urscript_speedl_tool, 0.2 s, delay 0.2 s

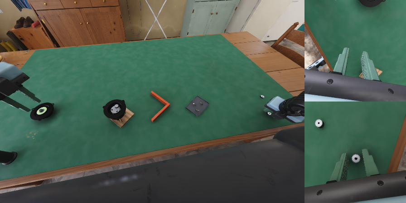R 599 478 267, 38 87 32, 64 1 -77, 31. L -407 299 201, 1 100 0, 34 0 94, 27. Head -10 55. Camera 495, 0 82 57, 100 0 0

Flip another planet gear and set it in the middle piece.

speedl(in_tool([0.000, 0.000, 0.000, 0.00, 0.00, 0.00]), a=5) # right
rq_move(190) # right
speedl(in_tool([0.000, 0.000, 0.000, 0.00, 0.00, 0.00]), a=5) # left
rq_move(192) # left
set_head([0.00, 0.00])
